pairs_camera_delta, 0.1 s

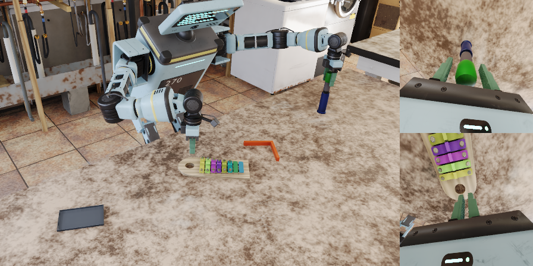R -29 62 1430, -3 85 52, -2 52 -85, 10. L 646 -262 1863, -3 85 52, 14 52 -84, 62. Base. Camera 915, 3 -85 -53

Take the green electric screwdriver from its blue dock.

R: position x=+0 y=+0 z=+0 grip=+1 | L: position x=+0 y=+9 z=+6 rotation rx=+0.0 ry=-0.2 rz=-0.1 | base forward=+0 left=+0 turn_left=+0.0
